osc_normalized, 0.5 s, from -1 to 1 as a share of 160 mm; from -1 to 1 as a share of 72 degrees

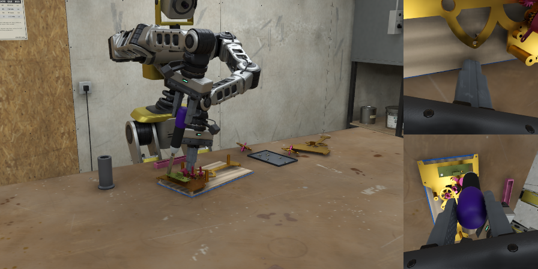R 567 -226 213, -30 -11 -95, -84 -43 32, 34. L 456 -149 19, 7 -21 -98, -1 -98 21, 0. Base. Camera 1568 -701 450, -85 46 -25, 47 88 -1

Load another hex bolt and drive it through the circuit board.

[0.000, 0.000, 0.000, 0.000, 0.000, 0.000, 1.00, 0.000, 0.000, 0.000, 0.000, 0.000, 0.000, 1.00, 0.000, 0.000, 0.000]
